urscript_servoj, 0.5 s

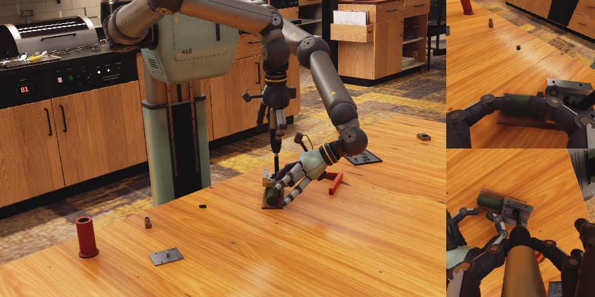R joints 112 4 -116 90 -66 25 11, 511 15 178, -5 0 -100, -96 27 5, 19, tips 0 -20 143, 23 77 145, 0 17 145, -23 78 145. L joints 78 4 -128 34 -15 82 135, 577 -35 66, -51 -72 -48, -82 58 1, 16, tips 0 18 130, 23 -102 129, 0 -16 130, -23 -102 129. Torso joints 705. Base. Camera 1766 -872 660, -82 47 -32, 51 86 -6
servoj([1.9568, 0.0716, -2.0178, 1.5694, -1.1574, 0.4315, 0.1909]) # right
rq_move(216) # right
set_thumb([0.000, -0.020, 0.143]) # right
set_index([0.023, 0.077, 0.145]) # right
set_middle([0.000, 0.017, 0.145]) # right
set_ring([-0.023, 0.078, 0.145]) # right
servoj([1.3554, 0.0695, -2.2303, 0.5961, -0.2537, 1.4296, 2.3501]) # left
rq_move(223) # left
set_thumb([0.000, 0.018, 0.130]) # left
set_index([0.023, -0.102, 0.129]) # left
set_middle([0.000, -0.016, 0.130]) # left
set_ring([-0.023, -0.102, 0.129]) # left
set_torso([0.705])
set_base([0.000, 0.000, 0.0000])

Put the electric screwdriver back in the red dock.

servoj([2.0004, 0.0828, -1.9913, 1.5751, -1.1919, 0.4745, 0.1816]) # right
rq_move(246) # right
set_thumb([0.000, 0.005, 0.132]) # right
set_middle([0.000, -0.021, 0.123]) # right
servoj([1.3571, 0.0853, -2.2194, 0.6261, -0.2547, 1.4073, 2.3397]) # left
rq_move(208) # left
set_thumb([0.000, 0.024, 0.130]) # left
set_index([0.023, -0.102, 0.130]) # left
set_middle([0.000, -0.020, 0.130]) # left
set_base([0.000, 0.000, 0.0002])
